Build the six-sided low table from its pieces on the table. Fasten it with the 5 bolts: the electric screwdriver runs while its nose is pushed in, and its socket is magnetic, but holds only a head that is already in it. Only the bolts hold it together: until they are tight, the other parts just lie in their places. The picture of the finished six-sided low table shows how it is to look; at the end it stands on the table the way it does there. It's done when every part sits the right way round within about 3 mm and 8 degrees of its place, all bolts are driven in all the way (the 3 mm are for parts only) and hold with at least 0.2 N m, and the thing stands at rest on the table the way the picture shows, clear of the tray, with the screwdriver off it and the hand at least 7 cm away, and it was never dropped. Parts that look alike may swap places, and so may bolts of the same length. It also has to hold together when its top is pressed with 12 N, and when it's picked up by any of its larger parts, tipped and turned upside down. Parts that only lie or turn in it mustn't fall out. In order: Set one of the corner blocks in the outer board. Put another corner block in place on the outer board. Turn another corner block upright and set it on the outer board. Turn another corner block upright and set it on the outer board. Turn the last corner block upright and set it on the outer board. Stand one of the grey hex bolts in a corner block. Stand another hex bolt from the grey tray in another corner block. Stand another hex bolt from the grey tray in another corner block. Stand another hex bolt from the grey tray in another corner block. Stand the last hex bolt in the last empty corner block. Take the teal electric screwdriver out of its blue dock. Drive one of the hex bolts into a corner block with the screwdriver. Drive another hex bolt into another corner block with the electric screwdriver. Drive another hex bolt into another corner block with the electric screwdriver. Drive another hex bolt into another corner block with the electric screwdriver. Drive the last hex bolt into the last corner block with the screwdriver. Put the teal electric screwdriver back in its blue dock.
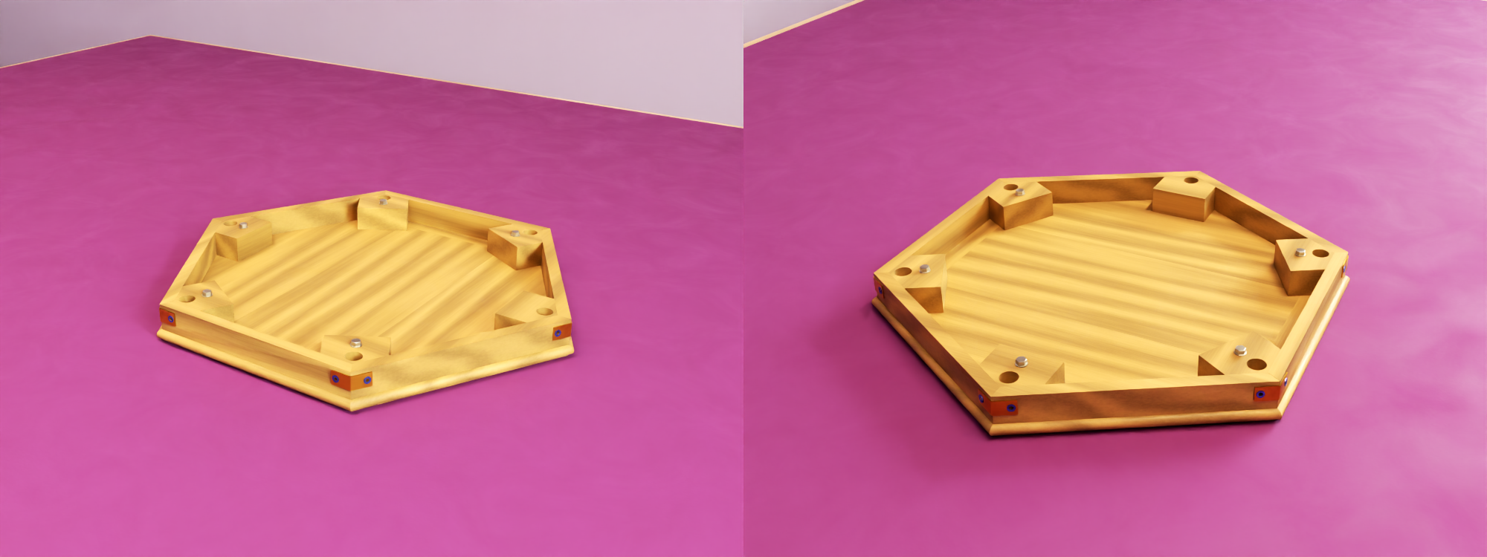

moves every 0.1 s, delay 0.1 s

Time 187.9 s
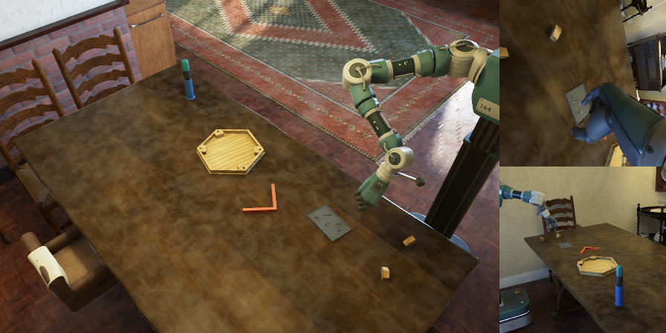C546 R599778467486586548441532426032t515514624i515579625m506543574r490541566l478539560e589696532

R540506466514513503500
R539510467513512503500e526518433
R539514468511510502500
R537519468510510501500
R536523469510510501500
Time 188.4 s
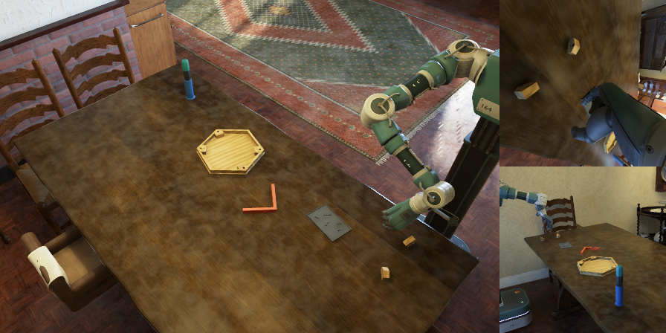C546 R619784450496573568426543449032t515514624i515579625m506543574r490541566l478539560e603707498

R533524471510509501500
R530524474509508500500
R525522478507507500500
R519517484505506500500e538517479
R510509492
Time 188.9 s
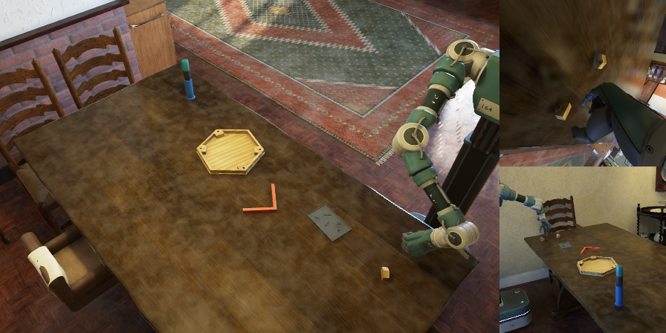C546 R634795437506561579420550468032t515514624i515579625m506543574r490541566l478539560e626718479

R504503498
R500500501
hold
hold
hold
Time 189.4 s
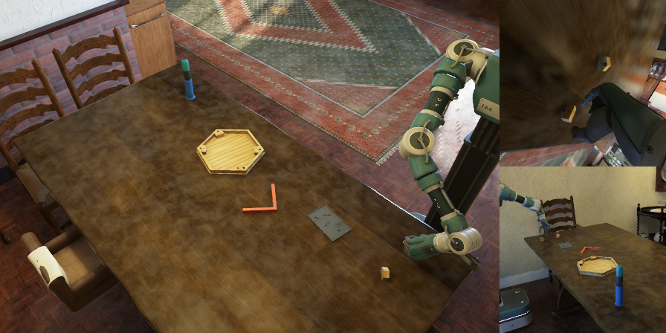C546 R634796436507561579420550468032t515514624i515579625m506543574r490541566l478539560e627719479

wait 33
R501503503
R501510508500498501500e501513508
R500515512e502519512
R501515512500498500500e502519513
R501512509
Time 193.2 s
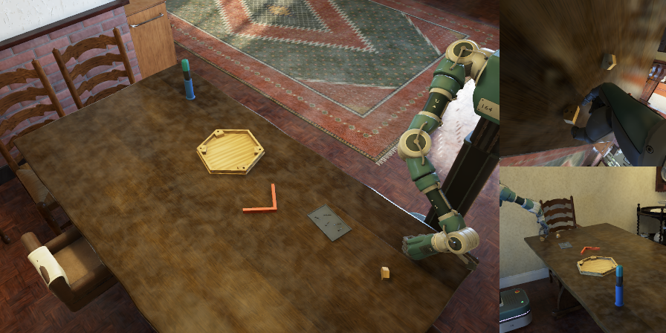C546 R634801440505561579420549466032t515514624i515579625m506543574r490541566l478539560e627723482

R501510508
R500506505
hold
hold
Rt500502500i500497500
Rt500505500i500495500
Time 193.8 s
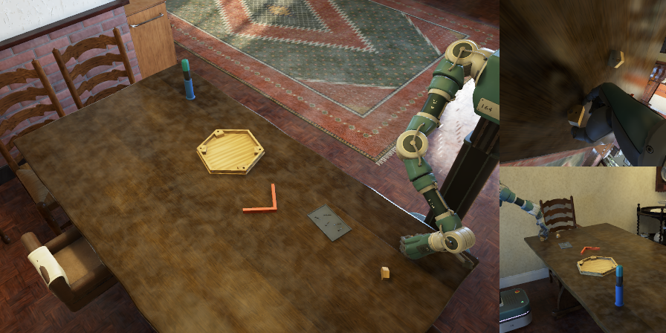C546 R634804442504561579420550466032t515514624i515579625m506543574r490541566l478539560e627727485

Ri500495500
Rt500504500i500495500
Rt500504500i500495500
Rt500504500i500495500
Rt500501500i500499500
Rt501505499i501495499m500500499l500500499
Rt501509498i501491498m500500497r500500497l501500497
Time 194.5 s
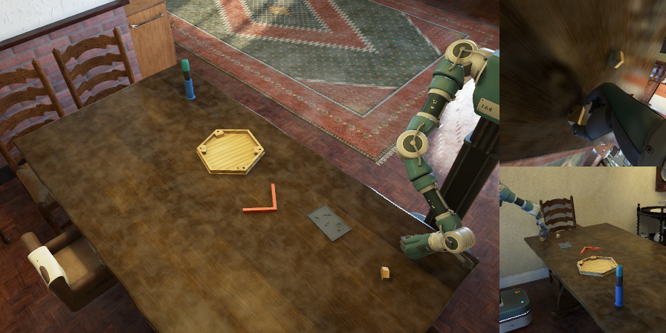C546 R634804442504561579420550466023t515520625i515573626m506543574r490541566l478539560e627727485

Rt501510498i501490498
Rt500510498i501489498m500500497r500500497
Rm500500497r500500497l501501497
Rm500500497
Rm500500497r500500497
Rm500500497r500501497l500500498
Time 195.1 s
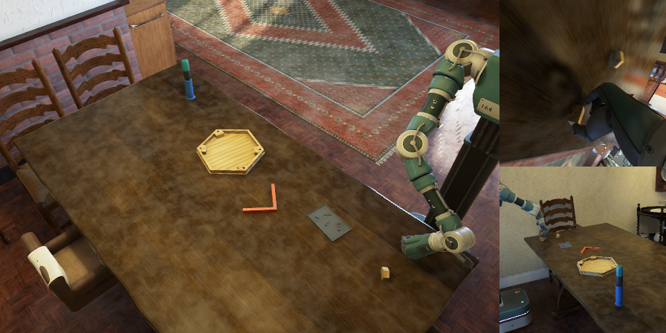C546 R634804442504561579420550466022t515521624i515571625m506543568r490541560l479540554e627727485

Ri501490498m500500497l500500498
Rm500500497r500501497l500500498
Rm500500497l500501498
Rm500501498
Rr499501499
Rm500501499l500501499
hold
Rr500501499
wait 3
Rt501510499
hold
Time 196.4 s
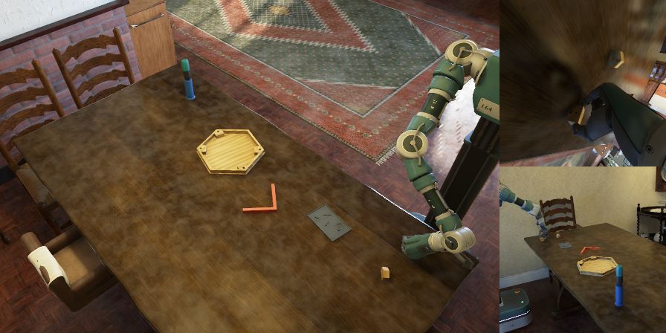C546 R634804442504561579420550466022t515521624i515571625m506545563r490543556l478542550e627727485

hold
R501496500t501510498
R501486500
R499476499
R495472497499501500500
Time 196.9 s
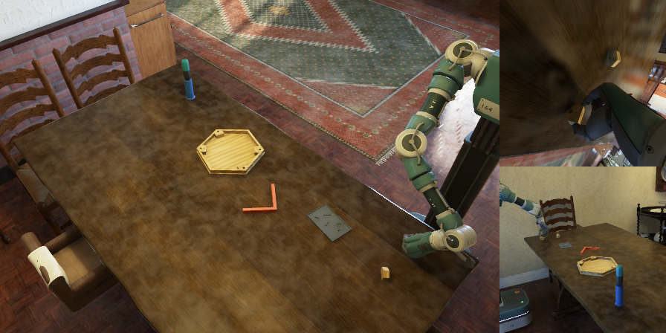C546 R634799442504562579420550465022t515521624i515571625m506545563r490543556l478542550e625725485

R491475495496502499500
R491483495493503498500
R489490495489504498500
R486494493486505497500
R482496492484506497500
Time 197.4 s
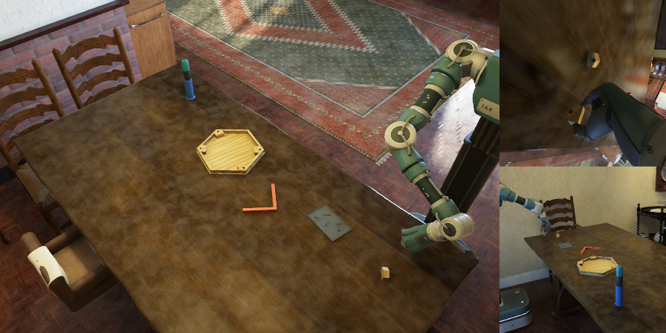C546 R628791438511573567420546463022t515521624i515571625m506545563r490543556l478542550e616722491

R480496494483506497500
R481497498483506497500
R485498502483506497500
R488498505483506497500
R490498506483506498500
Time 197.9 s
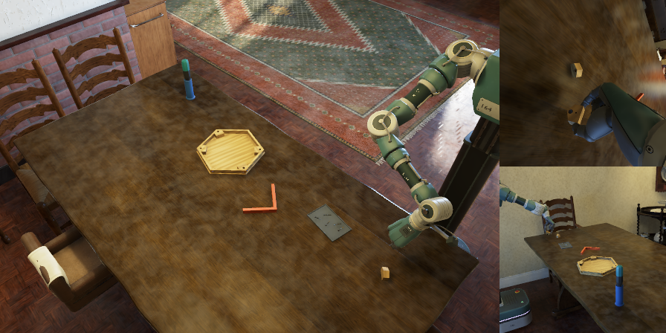C546 R619791437521589540418539458022t515521624i515571625m506545563r490543556l478542550e606722507

R491498507483506498500
R492499509482506498500t500510498
R492499511482507498500e490502540
R493500512483506498500
R494500512483506498500
